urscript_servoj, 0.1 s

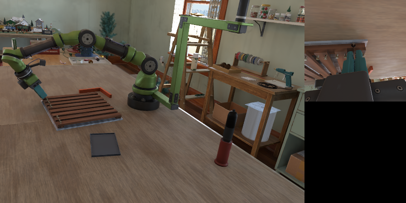R joints 10 65 2 48 -56 120 -64, 470 -129 46, -51 -16 -84, 29 -96 0, 6. Camera 584 1042 476, -49 -80 -36, -87 48 11
servoj([0.1717, 1.1284, 0.0263, 0.8366, -0.9738, 2.0881, -1.1178])
rq_move(238)

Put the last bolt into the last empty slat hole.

servoj([0.1719, 1.1304, 0.0270, 0.8383, -0.9714, 2.0829, -1.1140])
rq_move(255)
